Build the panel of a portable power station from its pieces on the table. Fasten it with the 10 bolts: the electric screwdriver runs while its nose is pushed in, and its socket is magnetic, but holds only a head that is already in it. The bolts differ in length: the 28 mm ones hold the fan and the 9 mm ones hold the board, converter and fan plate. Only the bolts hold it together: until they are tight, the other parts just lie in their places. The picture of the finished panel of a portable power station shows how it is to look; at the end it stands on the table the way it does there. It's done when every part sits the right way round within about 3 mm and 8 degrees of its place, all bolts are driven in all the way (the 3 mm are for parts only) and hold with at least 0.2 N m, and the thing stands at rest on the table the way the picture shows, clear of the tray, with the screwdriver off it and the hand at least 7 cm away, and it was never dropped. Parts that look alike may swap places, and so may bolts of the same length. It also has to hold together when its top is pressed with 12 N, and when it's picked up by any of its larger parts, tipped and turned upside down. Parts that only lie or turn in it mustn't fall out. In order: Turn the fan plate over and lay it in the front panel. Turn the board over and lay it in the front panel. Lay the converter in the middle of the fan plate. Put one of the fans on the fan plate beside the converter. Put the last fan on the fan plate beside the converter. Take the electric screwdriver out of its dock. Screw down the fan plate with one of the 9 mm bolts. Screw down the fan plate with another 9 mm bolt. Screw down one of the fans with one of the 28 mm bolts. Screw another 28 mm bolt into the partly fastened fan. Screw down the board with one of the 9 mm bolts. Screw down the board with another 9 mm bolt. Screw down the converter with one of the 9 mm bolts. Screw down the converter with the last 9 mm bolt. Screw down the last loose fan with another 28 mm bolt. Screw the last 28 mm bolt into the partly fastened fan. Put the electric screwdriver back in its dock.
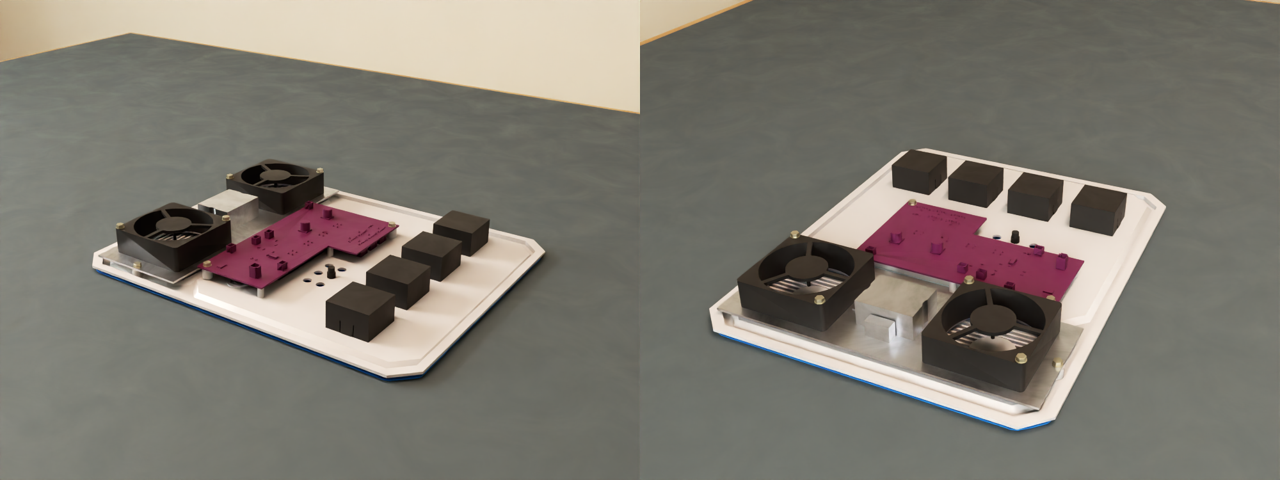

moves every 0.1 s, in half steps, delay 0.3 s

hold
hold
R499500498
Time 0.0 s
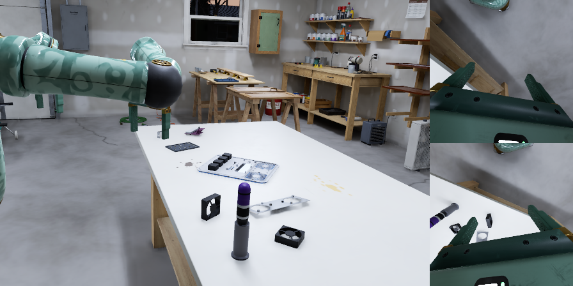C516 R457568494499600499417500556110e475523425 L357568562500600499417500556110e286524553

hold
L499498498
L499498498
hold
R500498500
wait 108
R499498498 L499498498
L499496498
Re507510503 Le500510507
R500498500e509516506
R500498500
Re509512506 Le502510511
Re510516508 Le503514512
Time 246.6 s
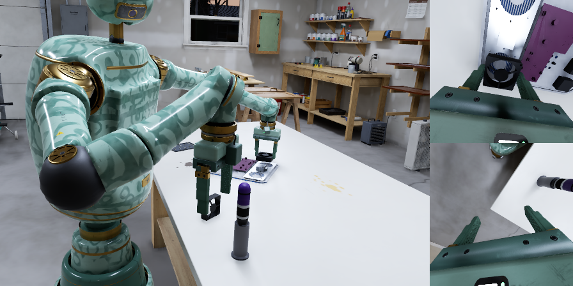C516 R505578412499600500540500592096e455549367 L560626630500600500407500537067e493546616

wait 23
L500502500
L502508499
L502514496500502500500
L502520496
L502518499
L502514499
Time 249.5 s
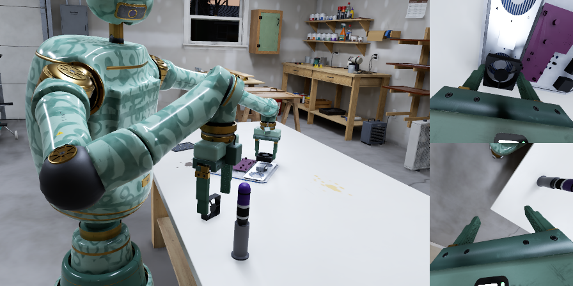C516 R505578412499600500540500592096e455549367 L560627630500600500407500537067e494547616

L502510499
L500510500
L498508501
hold
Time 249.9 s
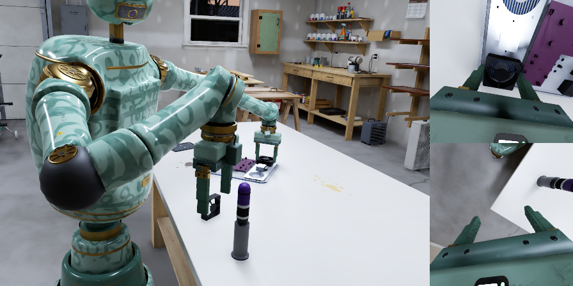C516 R505578412499600500540500592096e455549367 L561631630500600500407500538067e495549614

L500500500
hold
hold
hold
Le492514503
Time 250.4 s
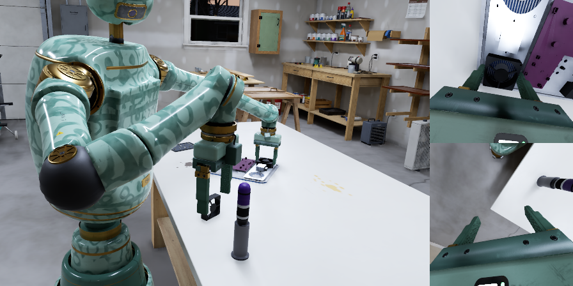C516 R505578412499600501540500592096e455549367 L561633630500600500408500538067e496550613

L500500500500500500514
L500500500500500500506
hold
hold
hold
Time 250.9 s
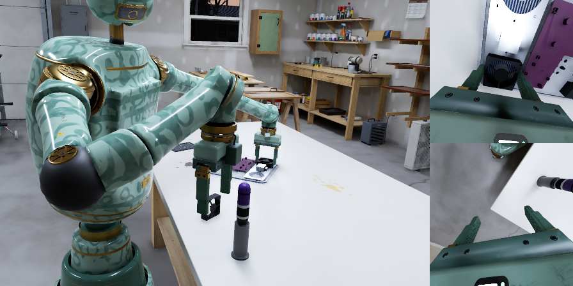C516 R505578412499600500540500592096e455550367 L561633629500600499408500538080e495552613

hold
L498498501
L498490501
L500480500
L500468500
L498460501
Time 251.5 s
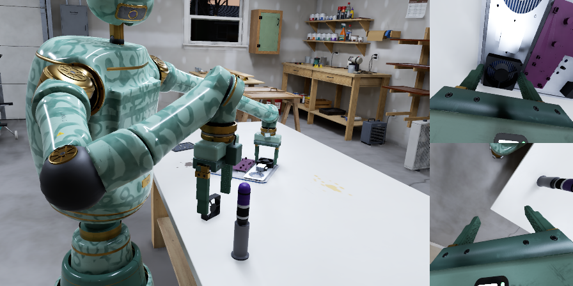C516 R505578412499600500540500592096e455550367 L561633630500600500408500538073e495552613

L498452501
L499452498
L499460498
L500474500
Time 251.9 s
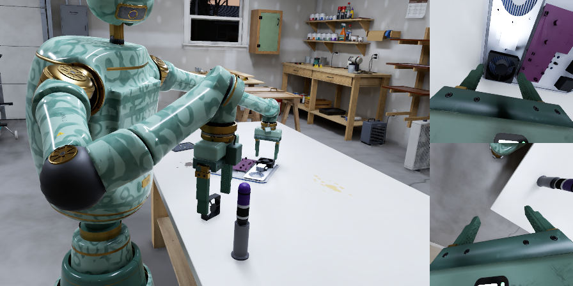C516 R505578412499600500540500592096e455550367 L561627630500600500408500538073e493549616

L500488500
hold
hold
hold
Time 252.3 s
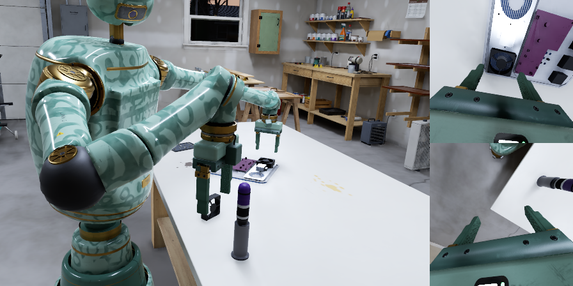C516 R505578412499600500540500592096e455549367 L561618629500600500408500538073e491545618

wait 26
L498496497499502498500
L495492486497510499500
L488486472497520499500
L483476451493534497500
L476468434491546497500
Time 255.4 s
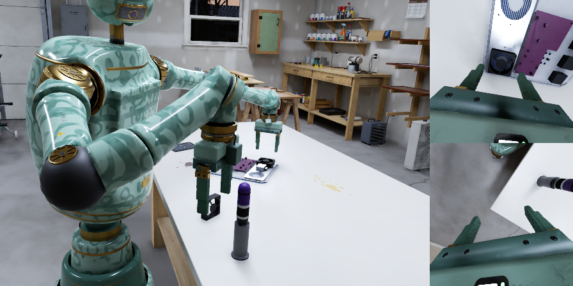C516 R505578412499600500540500592096e455550367 L561618629500600499408501539073e491545618

L473462422492554498500
L471460415492558498500
L471456411492560498500
L469454412492560498500
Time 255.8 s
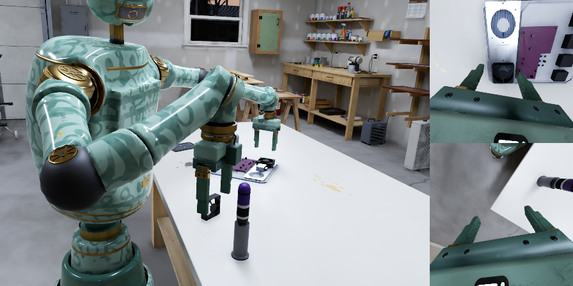C516 R505578412499600500540500592096e455550367 L557612617501600494423505563073e486542622

L469456412493560497500
L469458412495560496500
L467458413496560498500
L466458414499560498500
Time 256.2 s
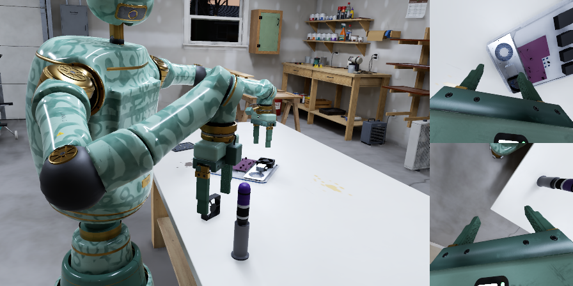C516 R505578412499600500540500592096e455549367 L550603599500599489457510590073e482539625

L466460414501560497500
L467462416501562497500
L470462417502562496500e530496484
L471462418504560495500
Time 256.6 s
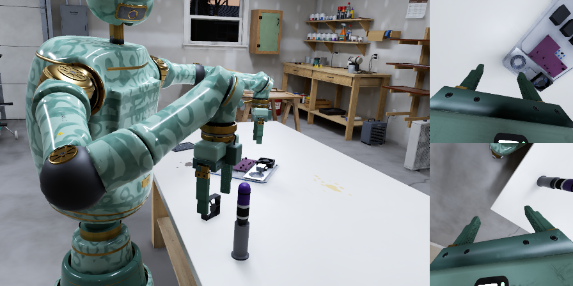C516 R505578412499600500540500592096e455549367 L543594580498599489500511599073e482538625

L472460420505560497500
L473462422507560495500
L475464425507556495500
L476470434507548495500
